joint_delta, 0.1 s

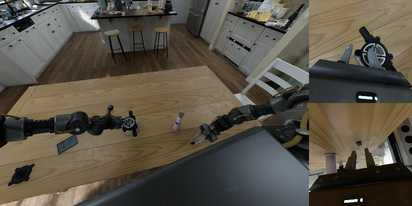R joints 60 77 -124 106 -15 26 16, 244 -362 798, -4 74 -67, -100 -5 0, 26. L joints 79 28 -119 109 -15 -35 -82, 525 52 872, 45 -50 -74, -74 -67 0, 46. Torso joints 796. Base. Camera 121 -26 1486, 59 -22 -78, -35 -94 0

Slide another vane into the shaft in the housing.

L501502500496501505498500
